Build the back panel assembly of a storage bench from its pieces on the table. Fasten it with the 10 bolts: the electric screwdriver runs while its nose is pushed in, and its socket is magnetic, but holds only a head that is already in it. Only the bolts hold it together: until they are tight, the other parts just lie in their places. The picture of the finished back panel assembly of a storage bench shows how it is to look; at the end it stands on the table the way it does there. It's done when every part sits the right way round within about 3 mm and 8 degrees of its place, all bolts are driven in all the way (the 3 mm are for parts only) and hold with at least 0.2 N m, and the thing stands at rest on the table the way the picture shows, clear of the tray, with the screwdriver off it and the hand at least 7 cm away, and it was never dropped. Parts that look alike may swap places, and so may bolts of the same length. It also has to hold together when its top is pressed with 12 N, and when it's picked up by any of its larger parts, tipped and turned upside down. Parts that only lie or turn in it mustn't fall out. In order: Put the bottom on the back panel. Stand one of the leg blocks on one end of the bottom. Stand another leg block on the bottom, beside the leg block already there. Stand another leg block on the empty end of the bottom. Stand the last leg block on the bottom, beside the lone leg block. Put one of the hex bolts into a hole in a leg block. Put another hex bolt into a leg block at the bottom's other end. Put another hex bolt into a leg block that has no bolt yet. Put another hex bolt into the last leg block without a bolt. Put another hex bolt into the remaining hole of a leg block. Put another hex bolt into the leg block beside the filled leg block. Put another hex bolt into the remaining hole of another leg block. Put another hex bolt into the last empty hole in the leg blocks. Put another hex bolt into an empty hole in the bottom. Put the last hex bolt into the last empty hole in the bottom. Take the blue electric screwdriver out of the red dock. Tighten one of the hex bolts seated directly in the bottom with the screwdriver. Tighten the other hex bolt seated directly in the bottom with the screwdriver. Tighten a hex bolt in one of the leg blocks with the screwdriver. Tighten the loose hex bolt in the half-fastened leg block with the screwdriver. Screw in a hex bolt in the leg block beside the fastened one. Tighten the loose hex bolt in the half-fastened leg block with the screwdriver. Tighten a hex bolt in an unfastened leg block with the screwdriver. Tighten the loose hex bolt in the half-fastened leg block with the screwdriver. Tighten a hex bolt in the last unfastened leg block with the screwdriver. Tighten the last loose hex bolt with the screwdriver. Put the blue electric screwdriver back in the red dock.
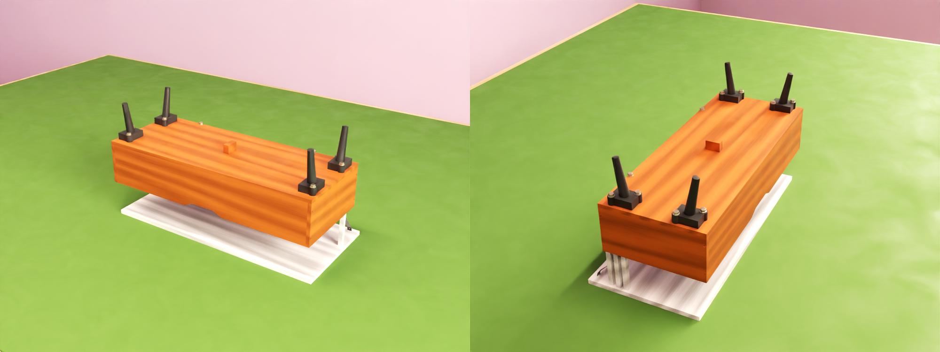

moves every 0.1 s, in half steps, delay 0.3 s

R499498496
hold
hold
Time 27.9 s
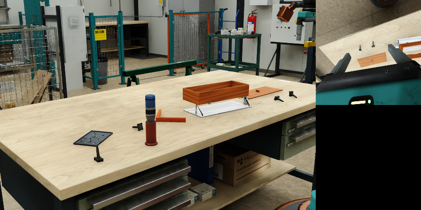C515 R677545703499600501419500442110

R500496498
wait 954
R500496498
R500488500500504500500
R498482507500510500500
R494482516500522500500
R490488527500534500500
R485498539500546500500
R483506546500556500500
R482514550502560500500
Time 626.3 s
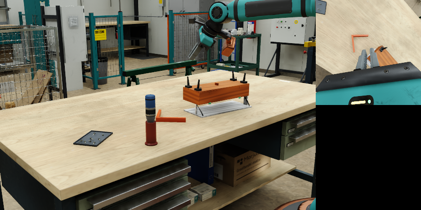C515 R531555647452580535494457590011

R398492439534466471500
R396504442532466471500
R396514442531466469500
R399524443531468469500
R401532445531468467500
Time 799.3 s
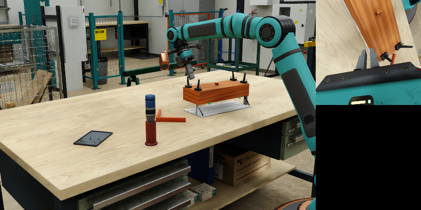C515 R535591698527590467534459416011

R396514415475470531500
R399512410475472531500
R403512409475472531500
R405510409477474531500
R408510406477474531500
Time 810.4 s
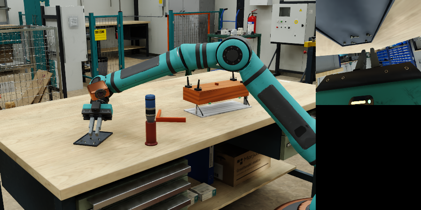C515 R439617576495558419600502496013

R502510500
R502504500
R502502500
R502500500
R502500500
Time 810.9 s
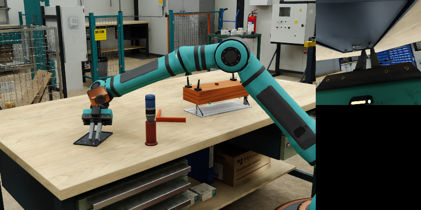C515 R438622576496559419600502496013

R504500499
hold
hold
R502496500500498500487
hold
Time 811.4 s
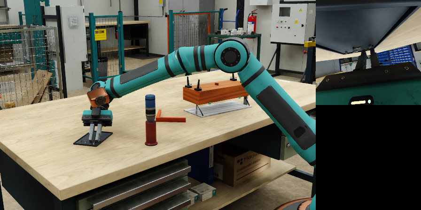C515 R438623576496559419600502496013

hold
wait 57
R502492500
R502482500
R511466503
R527448510
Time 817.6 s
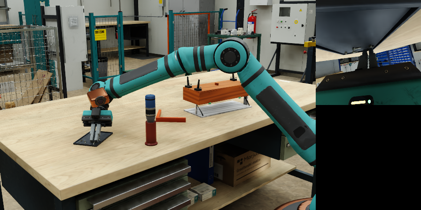C515 R438623576496559419600501497006

R551434522501502498500
R576430532504504491500
R594432544506508482500
R603436550510512473500
R607442555514514466500
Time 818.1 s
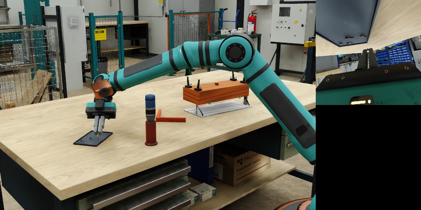C515 R446612579497560420600500495006

R610446559515518461500
R610452559517518461500
R608454561517520461500
R609458563519520462500
R610460567519520462500
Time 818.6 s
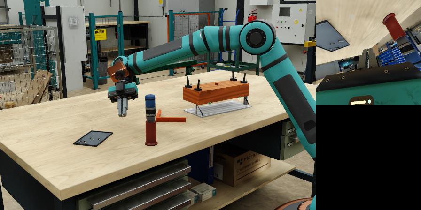C515 R470600591503567425595476482006

R610462569520520464500
R609464571520522464500
R609464573520522466500
R608466576522522465500
R606468576523522467500
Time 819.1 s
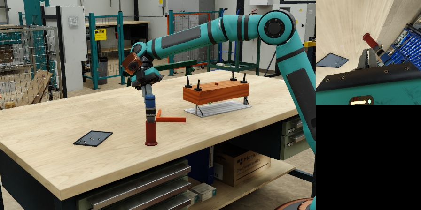C515 R496591608513575435578452460006

R605472579523524467500
R605474581523524469500
R602474584525524469500
R600476586526524471500
R601478590526526471500
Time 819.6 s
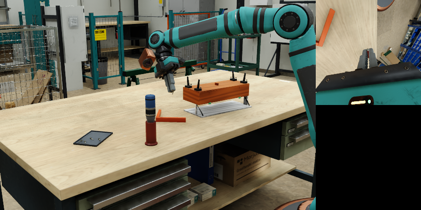C515 R517586624520580443558444441006

R600480592526526473500
R600480592528526472500
R598482593529526474500
R598484593529526474500
R596486595529526476500
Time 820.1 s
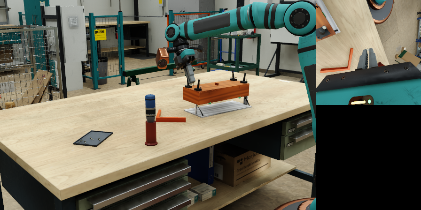C515 R540581644527585454531447421006

R596488595531526476500
R593490598531528478500
R591494599532528480500
R590498601532528480500
R590502601534528481500
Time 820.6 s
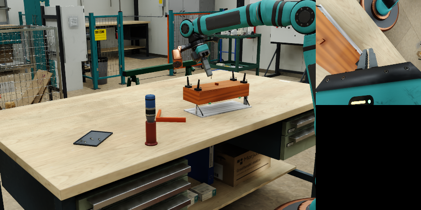C515 R561579665535587466504463407006

R588508602534528481500
R586512602535528483500
R581518599530522486500
R577524594522516490500
R568530580513508495500
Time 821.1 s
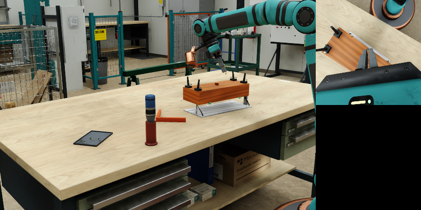C515 R581580688541589479477488403006

R557534562507504496500
R543532539
R530528519
R519520503
R512512497
